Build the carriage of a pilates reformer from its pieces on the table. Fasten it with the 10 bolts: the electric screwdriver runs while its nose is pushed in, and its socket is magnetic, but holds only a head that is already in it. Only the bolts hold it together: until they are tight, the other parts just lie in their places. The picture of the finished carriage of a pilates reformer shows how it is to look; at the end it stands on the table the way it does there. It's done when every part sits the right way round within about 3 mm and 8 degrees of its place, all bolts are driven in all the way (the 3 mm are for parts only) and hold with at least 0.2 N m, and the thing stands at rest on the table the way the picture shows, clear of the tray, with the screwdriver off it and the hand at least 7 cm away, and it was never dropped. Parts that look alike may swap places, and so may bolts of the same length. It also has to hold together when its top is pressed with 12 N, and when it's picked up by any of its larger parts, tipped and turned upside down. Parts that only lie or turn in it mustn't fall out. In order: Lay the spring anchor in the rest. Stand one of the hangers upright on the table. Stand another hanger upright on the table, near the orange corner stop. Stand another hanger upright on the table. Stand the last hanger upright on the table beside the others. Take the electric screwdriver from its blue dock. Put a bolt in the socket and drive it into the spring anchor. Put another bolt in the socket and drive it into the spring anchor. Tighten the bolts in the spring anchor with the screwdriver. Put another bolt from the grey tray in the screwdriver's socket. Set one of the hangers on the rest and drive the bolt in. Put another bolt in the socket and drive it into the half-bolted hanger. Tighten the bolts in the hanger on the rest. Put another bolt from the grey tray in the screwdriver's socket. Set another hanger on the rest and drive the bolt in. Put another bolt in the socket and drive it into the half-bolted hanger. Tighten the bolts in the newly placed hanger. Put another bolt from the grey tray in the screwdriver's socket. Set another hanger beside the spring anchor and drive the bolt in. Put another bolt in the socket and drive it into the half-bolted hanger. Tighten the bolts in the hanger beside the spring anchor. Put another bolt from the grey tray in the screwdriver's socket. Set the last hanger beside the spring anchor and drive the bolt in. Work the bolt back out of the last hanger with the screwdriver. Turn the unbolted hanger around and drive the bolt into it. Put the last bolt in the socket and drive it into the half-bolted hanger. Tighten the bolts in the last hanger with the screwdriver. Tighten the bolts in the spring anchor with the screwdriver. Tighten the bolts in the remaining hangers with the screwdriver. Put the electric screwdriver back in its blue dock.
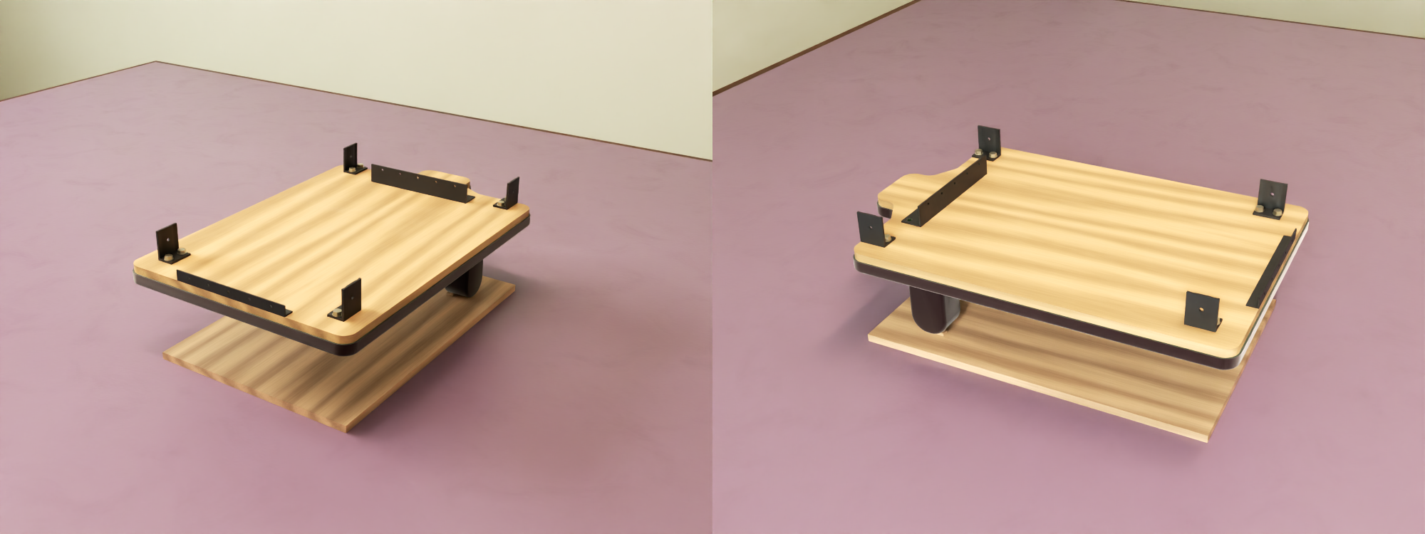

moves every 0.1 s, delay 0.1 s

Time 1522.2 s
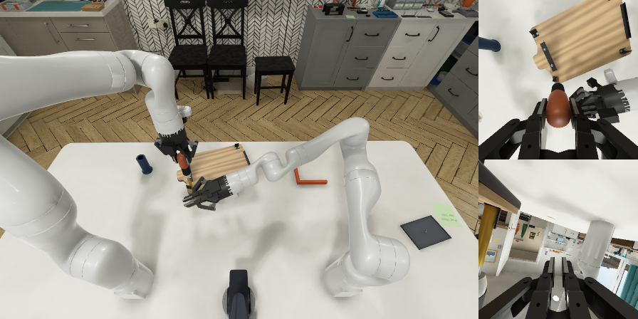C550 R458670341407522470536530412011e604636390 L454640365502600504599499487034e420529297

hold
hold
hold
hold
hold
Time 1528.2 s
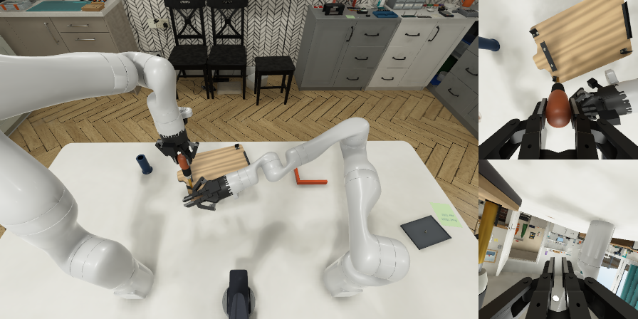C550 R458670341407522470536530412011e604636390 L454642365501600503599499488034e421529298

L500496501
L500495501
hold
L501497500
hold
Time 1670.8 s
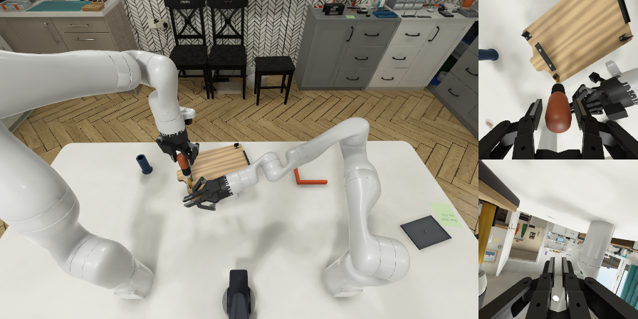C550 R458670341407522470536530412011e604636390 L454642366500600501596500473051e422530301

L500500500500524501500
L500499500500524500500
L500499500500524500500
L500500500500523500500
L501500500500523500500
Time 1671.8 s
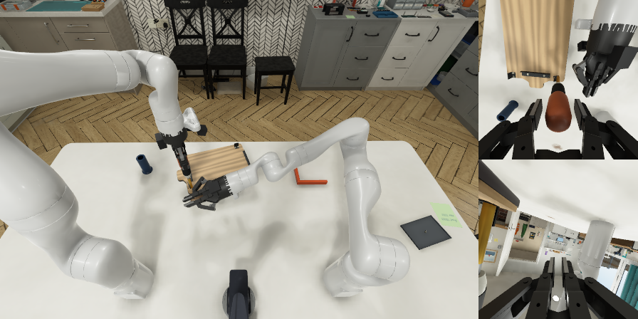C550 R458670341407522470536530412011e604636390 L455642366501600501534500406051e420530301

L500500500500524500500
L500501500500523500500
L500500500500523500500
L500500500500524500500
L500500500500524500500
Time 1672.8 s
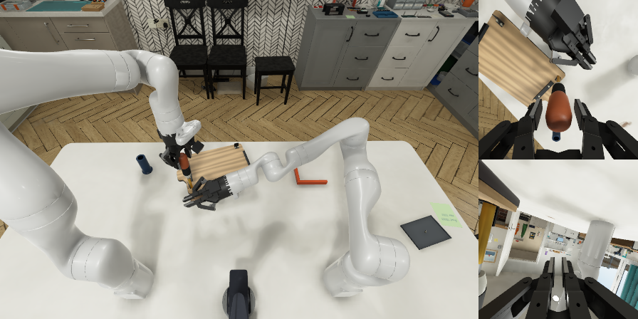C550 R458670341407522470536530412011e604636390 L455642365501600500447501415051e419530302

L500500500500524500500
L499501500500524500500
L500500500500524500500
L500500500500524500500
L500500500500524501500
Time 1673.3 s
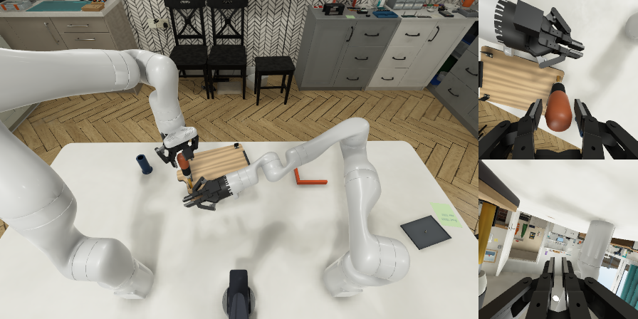C550 R458670341407522470536530412011e604636390 L456642365501600500416501446051e418530303

L499500500500523501500
L500500500500523500500
L500500500500524500500e502500499
L501501499500524500500
L501500500500524500500
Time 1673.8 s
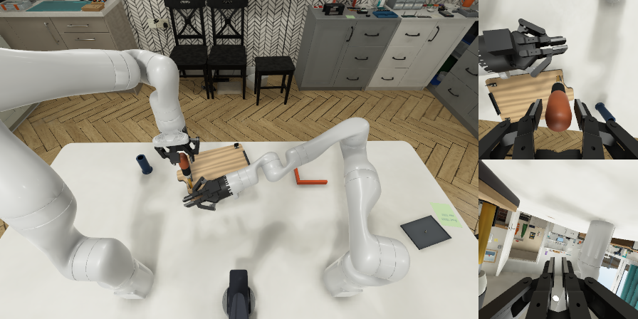C550 R458670341407522470536530412011e604636390 L456642365500600500401500488051e418530303

L500500500500524500500
L499500501500522500500
L500501500500514500500
L500500500
hold
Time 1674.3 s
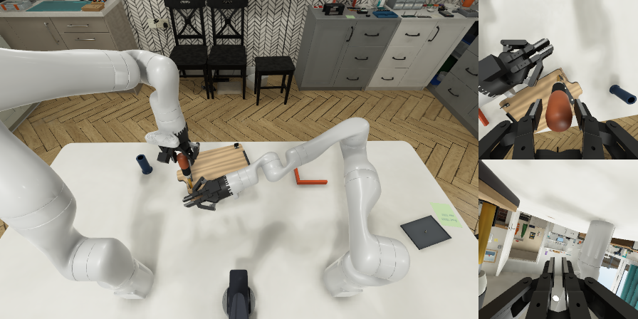C550 R458670341407522470536530412011e604636390 L456642365501600500403501523051e417530303

hold
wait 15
L500501501
L500501501499500500500
hold
hold
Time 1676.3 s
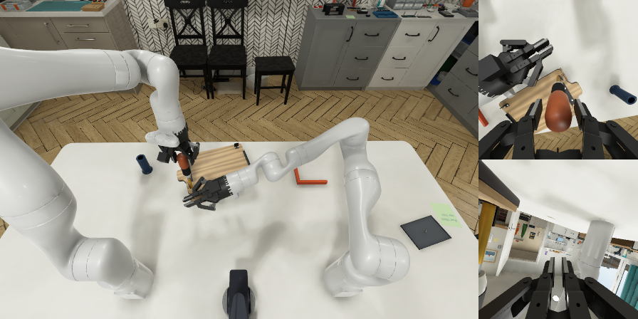C550 R458670341407522470536530412011e604636390 L456642365500600499403501523051e417530304

L500500500500500500460
L500500500500500500460
L500500500500500500460
L500500500500500500460
L500500500500500500465
hold
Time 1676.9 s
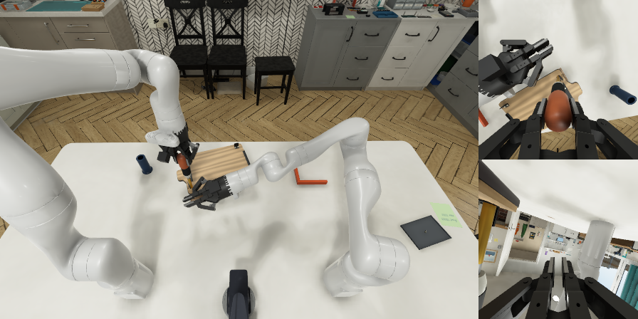C550 R458670341407522470536530412011e604636390 L455642365500600499403501523034e417530304

hold
hold
hold
hold
hold
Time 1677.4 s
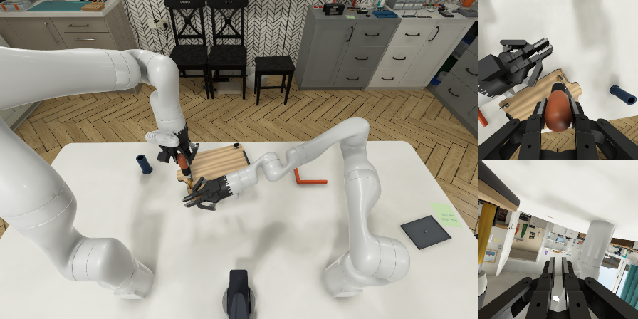C550 R458670341407522470536530412011e604636390 L455642365500600499403501523034e417530304

hold
hold
hold
hold
hold
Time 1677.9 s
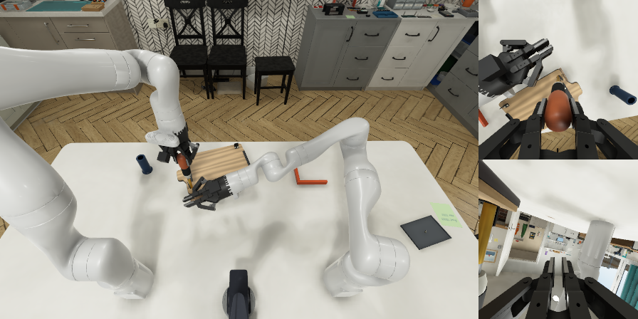C550 R458670341407522470536530412011e604636390 L455642365500600499403501523034e417530304

hold
hold
hold
hold
hold
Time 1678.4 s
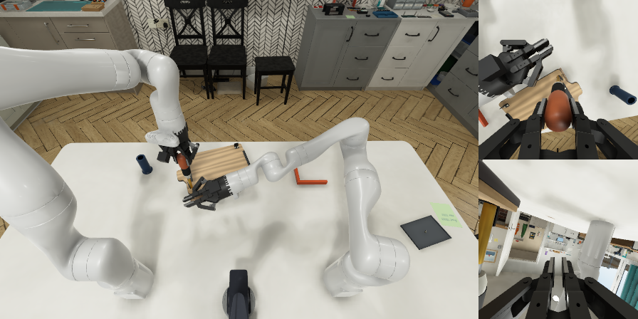C550 R458670341407522470536530412011e604636390 L455642365500600499403501523034e417530304

hold
hold
hold
hold
L500501499
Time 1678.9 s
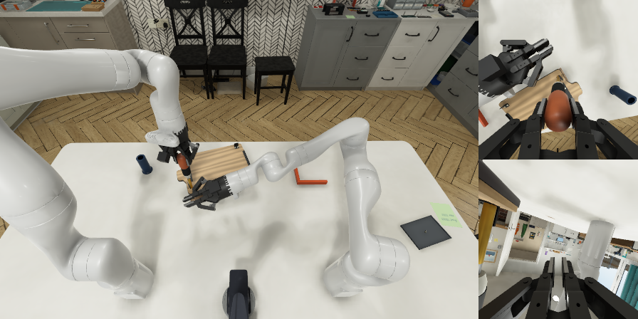C550 R458670341407522470536530412011e604636390 L455642365500600499403501523034e417530304

hold
L500502500
L500502500
hold
L500501499500496500500
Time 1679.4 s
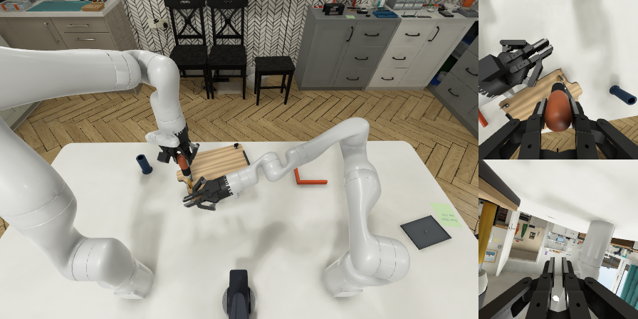C550 R458670341407522470536530412011e604636390 L455643365500600499403500523034e417530304

L500501499500487500500
L500501499500479500500
L500500500500477500500
L501500500500477500500
L500500500500476500500
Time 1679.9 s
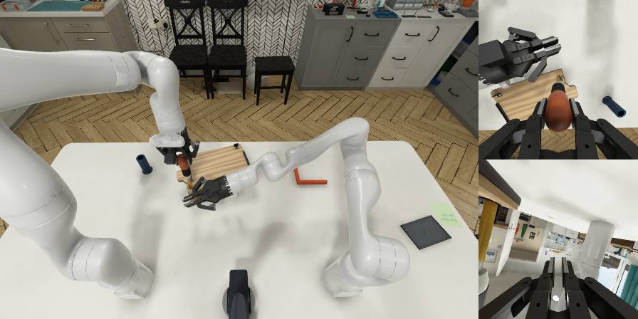C550 R458670341407522470536530412011e604636390 L456643365500600500400500497034e418530304

L500500500500476500500
L500501500500477500500
L500501500500477500500
L500501500500477500500
L500500500500477500500
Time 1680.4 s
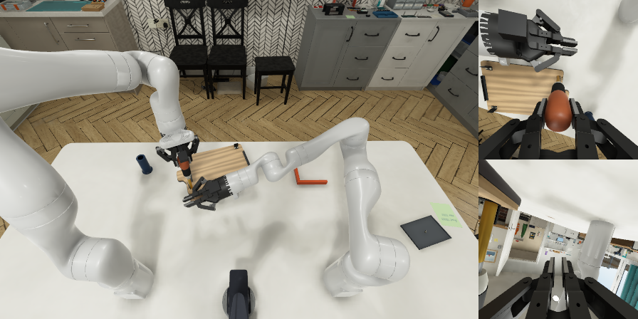C550 R458670341407522470536530412011e604636390 L455643365500600499411500455034e419530303

L500500500500477500500
L500500500500477500500
L500500500500477500500
L500500501500477500500
L501501501500477500500
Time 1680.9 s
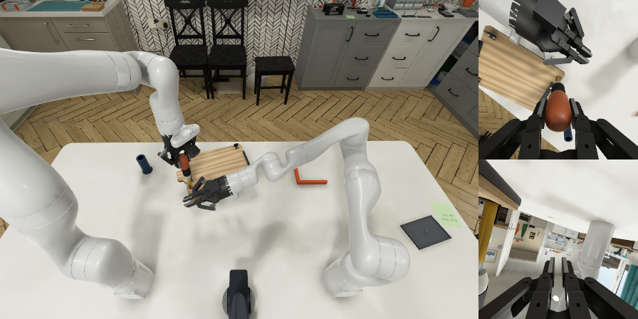C550 R458670341407522470536530412011e604636390 L455643365501600500438500421034e419530303

L500500501500477500500
L501500500500477500500
L500500500500477500500
L501500501500477500500
L500500501500477499500
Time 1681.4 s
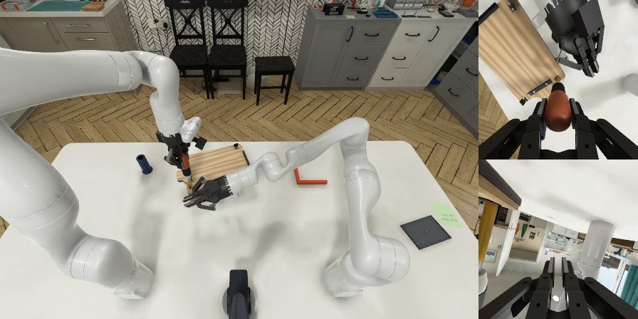C550 R458670341407522470536530412011e604636390 L455643366500600500477500403034e420530303

L501500501500477500500
L501500501501477500500
L501501501501477500500
L501500501501477499500
L501500501501477499500
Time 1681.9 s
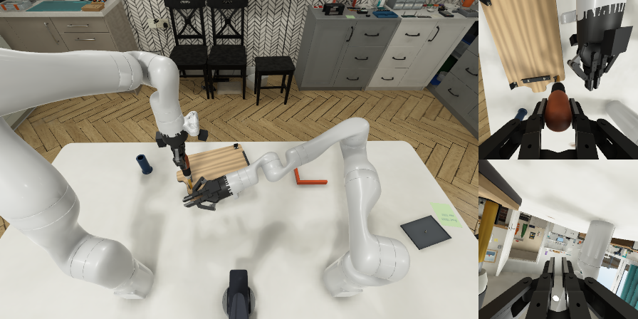C550 R458670341407522470536530412011e604636390 L455643366500600500516500401034e421530302

L501500501501477499500
L501500501501477499500
L501500501501477499500
L501500501501477499500
L501500501501477499500
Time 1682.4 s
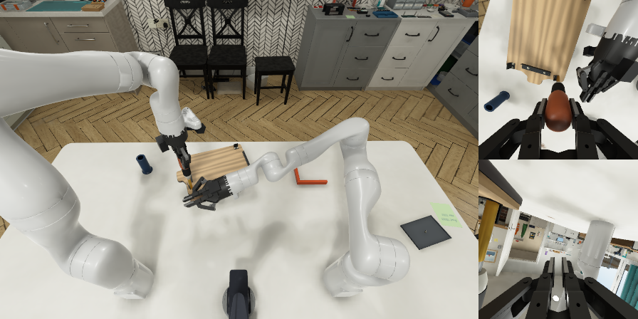C550 R458670341407522470536530412011e604636390 L454643366500600500560500420034e422530302

L500500501501477499500
L500499502501476499500
L501499502501476500500
L501499502501477500500
L500500502501477499500
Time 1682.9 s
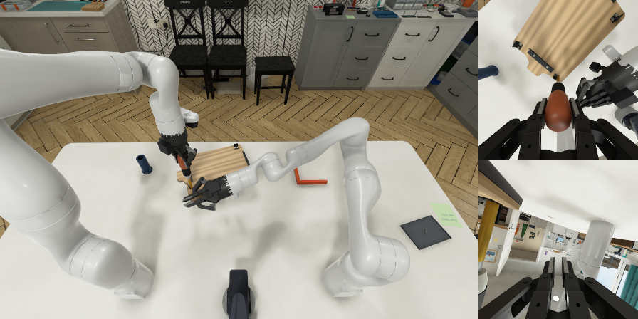C550 R458670341407522470536530412011e604636390 L454643365500600500588500453034e422530302

L500500502501477499500
L500500502501477500500
L500500502501477500500
L500500502501477500500
L500500501501477500500
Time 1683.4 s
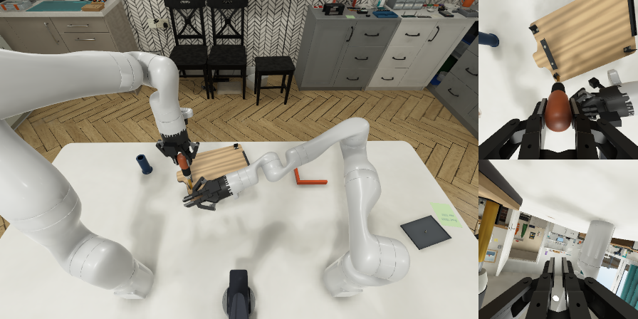C550 R458670341407522470536530412011e604636390 L454643365500600499600500495034e423530301

L500500501501477500500
L500500502501477500500
L500500502501477500500
L500500502501476500500
L499500502501476500500
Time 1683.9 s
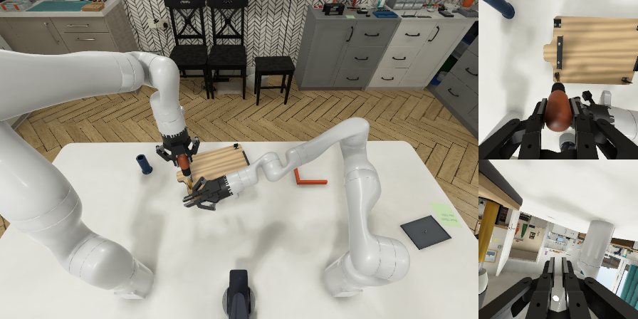C550 R458670341407522470536530412011e604636390 L454643364499600499593501537034e423530301

L499500502501477500500
L499500502501477500500
L500500501501477500500
L499500502501477500500
L499500501501477500500
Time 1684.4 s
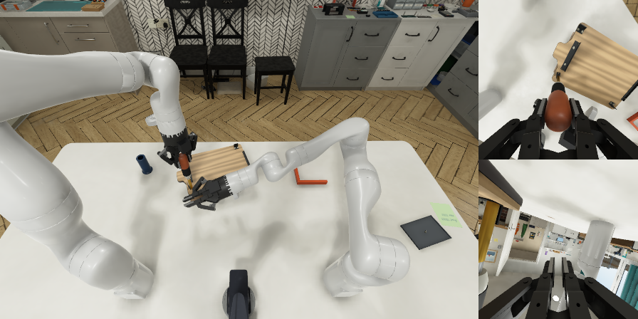C550 R458670341407522470536530412011e604636390 L454643364499600499568501573034e424530301

L499500502501477500500
L499500502501477500500
L499500502501476500500
L499500501501476500500
L499500501501477500500
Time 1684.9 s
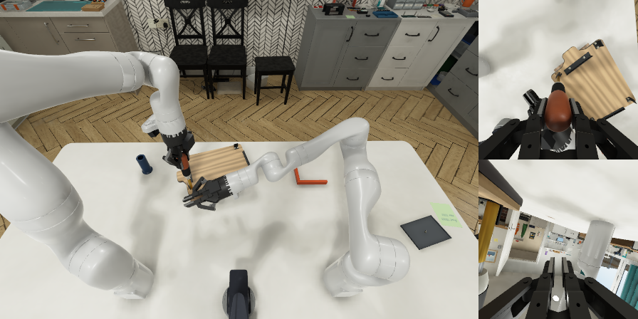C550 R458670341407522470536530412011e604636390 L454643364500600499531501595034e425530300

L500500502501477500500
L500500502501477500500
L500500502501477500500
L499500501501477500500
L499500501501477500500
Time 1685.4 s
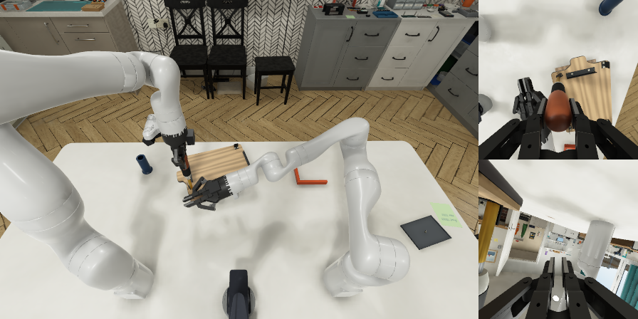C550 R458670341407522470536530412011e604636390 L455643364499600499488501599034e425530300

L499500501501477500500
L500500501501477500500
L499500501501476500500
L499500501501476500500
L499500501501477500500
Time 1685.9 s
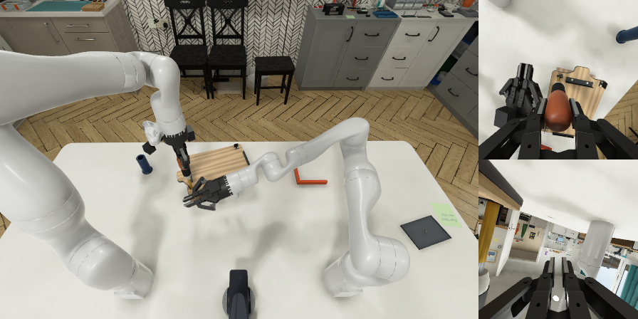C550 R458670341407522470536530412011e604636390 L455643364500600498447501585034e426530300

L500500501501482500500
L499499501501490500500
hold
L499498501
L499498501
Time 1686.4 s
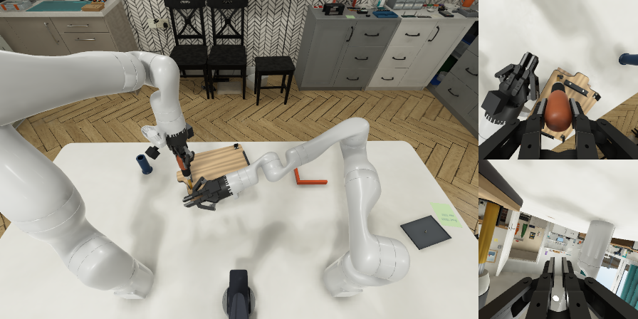C550 R458670341407522470536530412011e604636390 L455643364500600498427501568034e426530300

hold
hold
hold
hold
hold
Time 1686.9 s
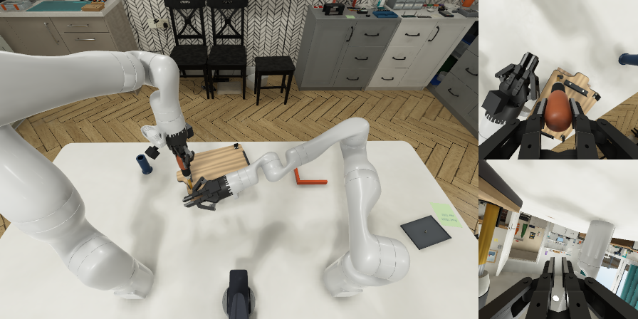C550 R458670341407522470536530412011e604636390 L455642364500600499427501568034e426530300

hold
hold
hold
hold
hold
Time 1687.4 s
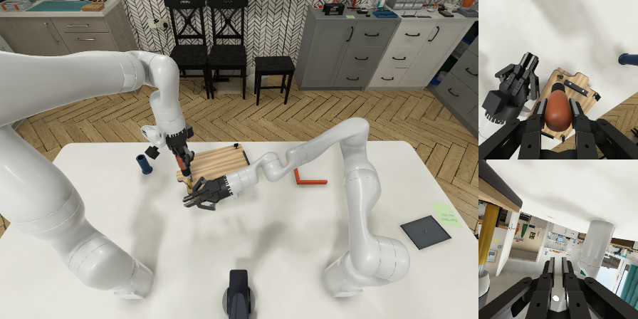C550 R458670341407522470536530412011e604636390 L455642364500600499427501568034e426530299

hold
hold
hold
hold
hold
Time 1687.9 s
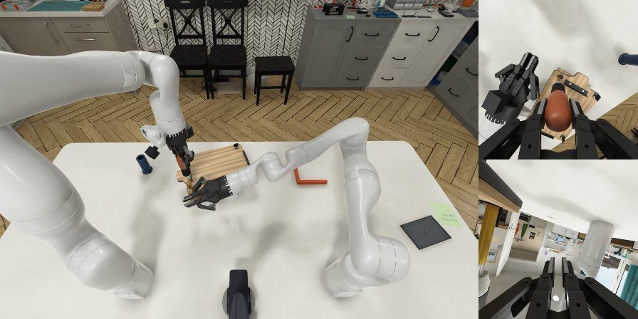C550 R458670341407522470536530412011e604636390 L455642364500600499427501568034e426530299

hold
hold
hold
hold
hold
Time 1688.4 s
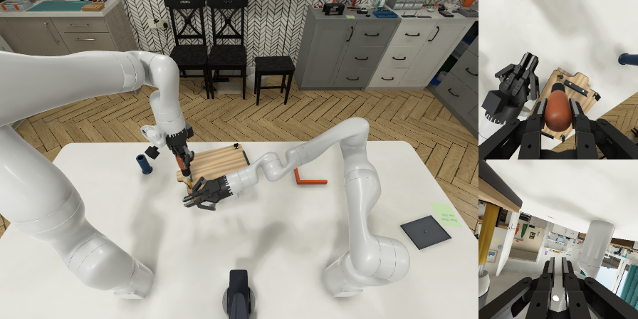C550 R458670341407522470536530412011e604636390 L455642364500600499427501568034e426530299

hold
hold
hold
hold
hold
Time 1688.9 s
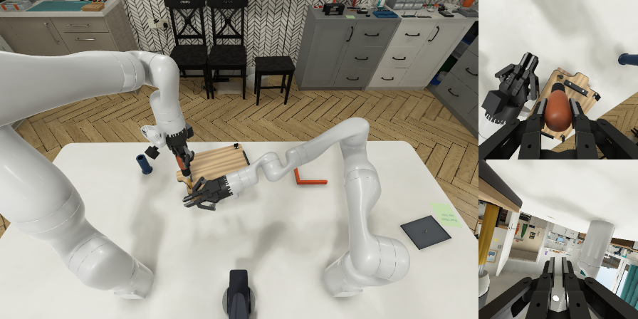C550 R458670341407522470536530412011e604636390 L455642364500600499427501568034e426530299

hold
L500499501
hold
hold
hold
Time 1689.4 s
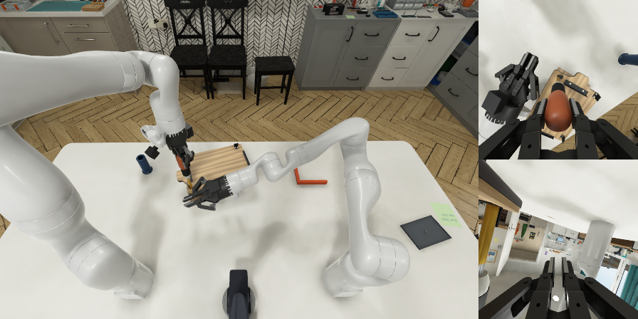C550 R458670341407522470536530412011e604636390 L455642364500600499427501568034e426530299

hold
hold
hold
hold
hold
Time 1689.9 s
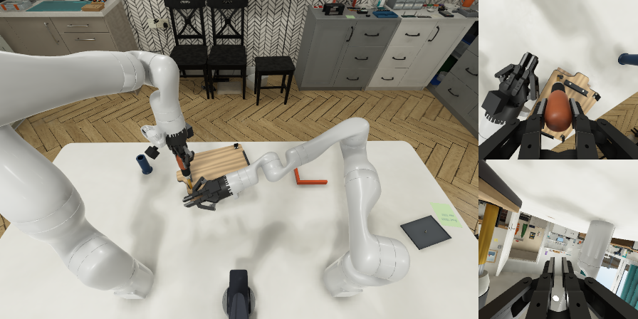C550 R458670341407522470536530412011e604636390 L455642364500600499427501568034e426530299

L500499501
hold
hold
hold
hold
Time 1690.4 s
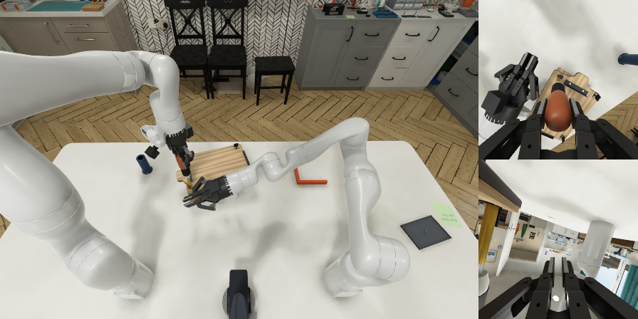C550 R458670341407522470536530412011e604636390 L455642364500600499427501568034e426530300

hold
hold
hold
hold
hold
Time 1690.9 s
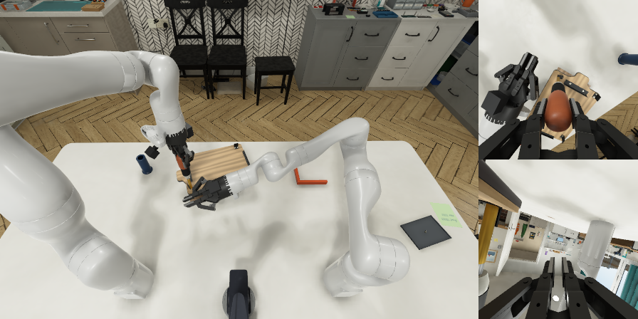C550 R458670341407522470536530412011e604636390 L455642364500600499427501568034e426530300

hold
hold
hold
hold
hold
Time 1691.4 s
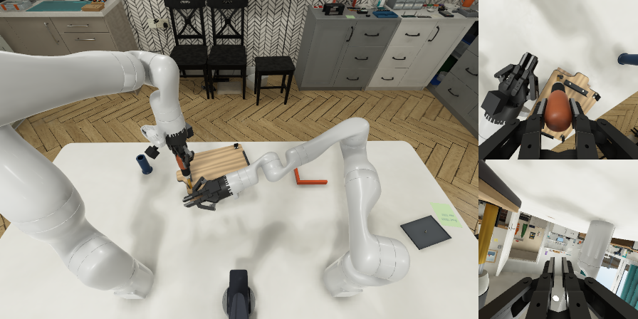C550 R458670341407522470536530412011e604636390 L455642364500600499427501568034e426530300

hold
hold
hold
hold
hold
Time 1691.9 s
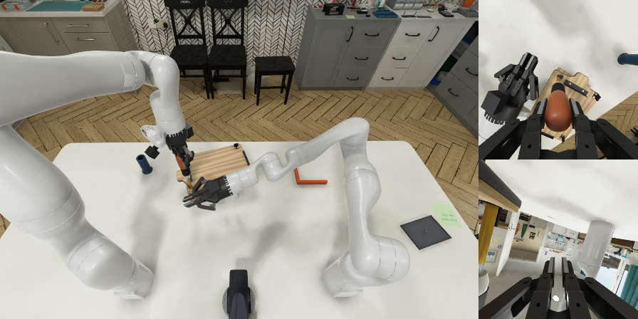C550 R458670341407522470536530412011e604636390 L455642364500600499427500568034e426530300

hold
hold
hold
hold
hold
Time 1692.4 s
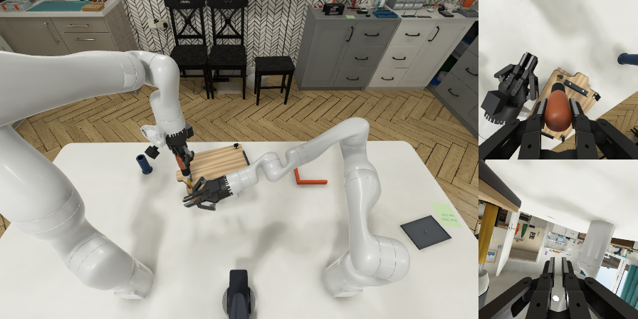C550 R458670341407522470536530412011e604636390 L455642364500600499427500568034e426530300

hold
hold
hold
hold
hold
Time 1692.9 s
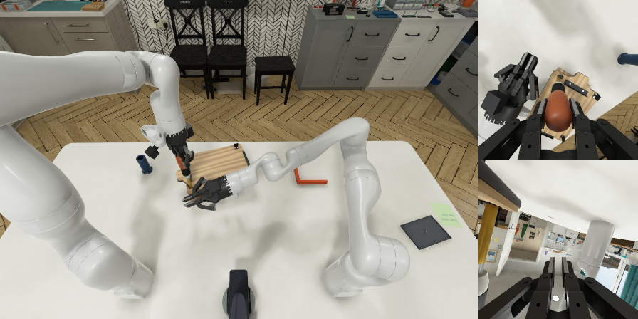C550 R458670341407522470536530412011e604636390 L455642364500600499427500568034e426530300

hold
hold
hold
hold
hold
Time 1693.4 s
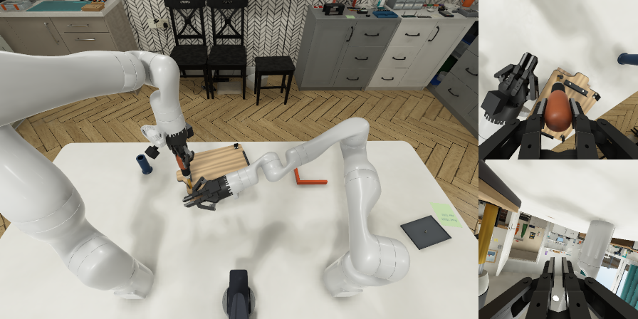C550 R458670341407522470536530412011e604636390 L455642364499600499427500568034e426530300

hold
hold
hold
hold
hold
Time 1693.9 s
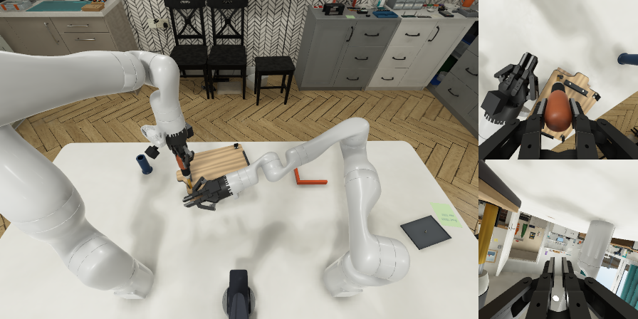C550 R458670341407522470536530412011e604636390 L455642364500600499427500568034e426530300

hold
hold
hold
hold
hold
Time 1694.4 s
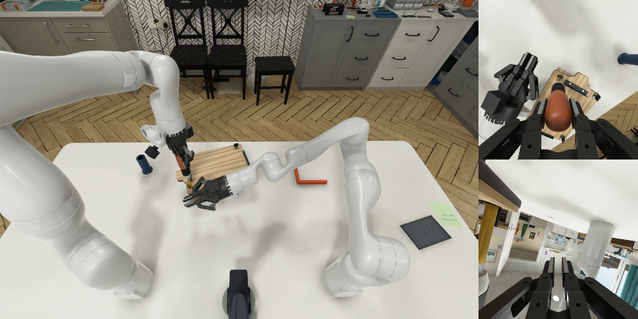C550 R458670341407522470536530412011e604636390 L455642364500600499427500568034e426530300

hold
hold
hold
hold
hold
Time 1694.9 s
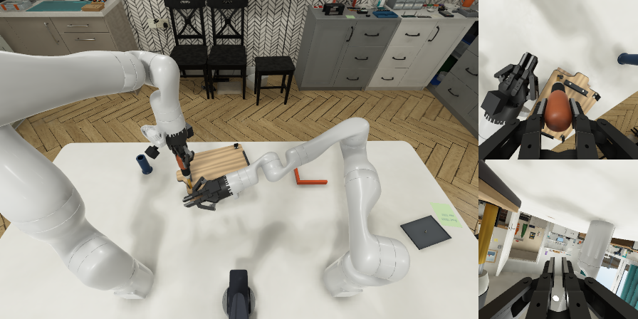C550 R458670341407522470536530412011e604636390 L455642364500600499427500568034e426530300

hold
hold
hold
hold
hold
